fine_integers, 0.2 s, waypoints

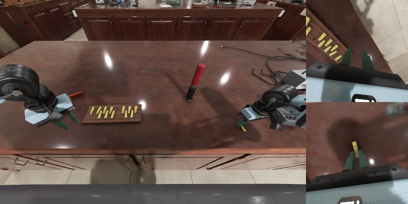R 465 -457 13, 0 0 -100, -18 98 0, 12. L 409 328 123, 0 0 -100, -65 76 0, 30. Base. Head 0 50. Camera 207 0 497, 64 0 -77, 0 -100 0
46505,-45672,1334,-2798,31270,60,1217,40882,32771,12292,-10797,29494,-65,3004,0,0,0,-24,8727

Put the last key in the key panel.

46504,-45673,2334,-2794,31263,71,879,40883,32767,12292,-10796,29494,-67,3004,1,23,0,-30,8726
